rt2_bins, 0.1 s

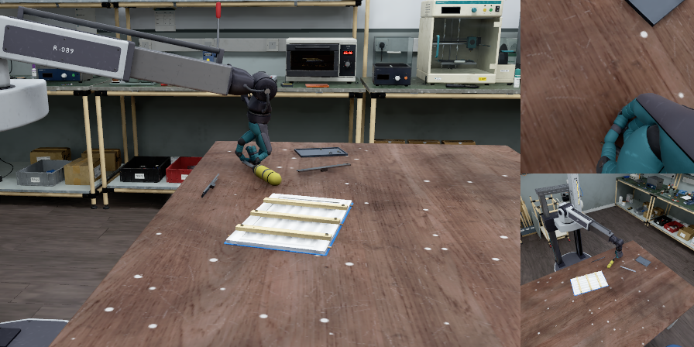R 626 291 774, -65 -15 -74, 64 40 -65, 0, tips 17 43 102, 20 54 103, 7 32 70, -8 29 65, -17 31 57. Base. Camera 816 -1271 1165, -8 96 -26, 100 8 0

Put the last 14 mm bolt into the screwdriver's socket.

0 128 128 128 132 122 128 255 128 128 128 128 128 128 128 128 128 128 128 128 128 128 128 128 128 128
